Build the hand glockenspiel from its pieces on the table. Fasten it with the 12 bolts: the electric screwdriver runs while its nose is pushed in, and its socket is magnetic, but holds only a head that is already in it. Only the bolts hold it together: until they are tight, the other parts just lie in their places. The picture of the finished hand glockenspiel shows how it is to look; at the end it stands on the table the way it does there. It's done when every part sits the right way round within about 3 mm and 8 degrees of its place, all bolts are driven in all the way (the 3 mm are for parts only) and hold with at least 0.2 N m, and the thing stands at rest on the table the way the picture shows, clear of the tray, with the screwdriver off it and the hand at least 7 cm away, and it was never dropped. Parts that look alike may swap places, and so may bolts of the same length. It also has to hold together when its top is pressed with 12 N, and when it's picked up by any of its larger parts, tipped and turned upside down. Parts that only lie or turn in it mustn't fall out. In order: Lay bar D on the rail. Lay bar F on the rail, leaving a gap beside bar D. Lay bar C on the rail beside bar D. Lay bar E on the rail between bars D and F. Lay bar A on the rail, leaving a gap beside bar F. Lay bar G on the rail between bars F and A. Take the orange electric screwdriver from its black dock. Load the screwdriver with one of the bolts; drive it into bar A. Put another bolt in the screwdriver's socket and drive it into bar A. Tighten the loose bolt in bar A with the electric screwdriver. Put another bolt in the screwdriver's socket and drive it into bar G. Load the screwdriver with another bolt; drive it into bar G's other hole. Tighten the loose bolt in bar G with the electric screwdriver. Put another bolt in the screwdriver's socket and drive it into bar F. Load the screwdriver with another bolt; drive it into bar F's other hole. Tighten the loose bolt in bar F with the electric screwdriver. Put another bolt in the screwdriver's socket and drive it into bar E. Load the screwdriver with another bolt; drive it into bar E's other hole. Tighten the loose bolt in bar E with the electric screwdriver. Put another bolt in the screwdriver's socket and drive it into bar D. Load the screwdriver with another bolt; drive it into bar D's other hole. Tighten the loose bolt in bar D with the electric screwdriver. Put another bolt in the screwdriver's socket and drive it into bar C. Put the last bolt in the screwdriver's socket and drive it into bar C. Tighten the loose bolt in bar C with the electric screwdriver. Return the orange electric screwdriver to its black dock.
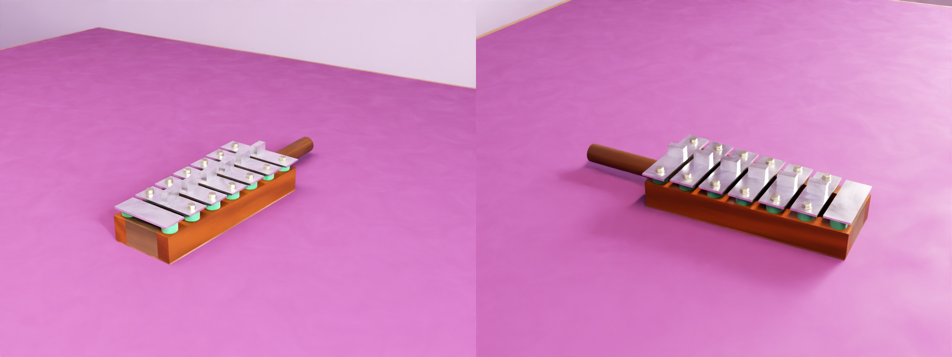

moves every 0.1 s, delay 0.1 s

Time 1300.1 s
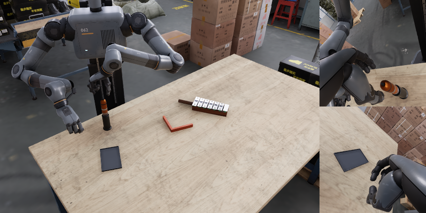C536 R399717491500600500566500425003t517533607i525560609m506544575r487541567e315679567 L424689536502600496594497467058t517491623i527416624m506416624r487460566e518667571

hold
hold
hold
hold
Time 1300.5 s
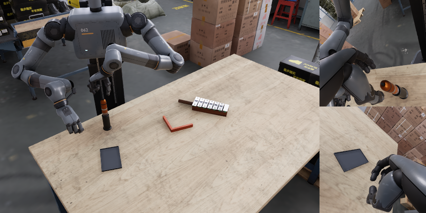C536 R399717491500600500566500425003t517533607i525560609m506544575r487541567e315679567 L424689536502600496594497467058t517491623i527416624m506416624r487460566e518667571

done
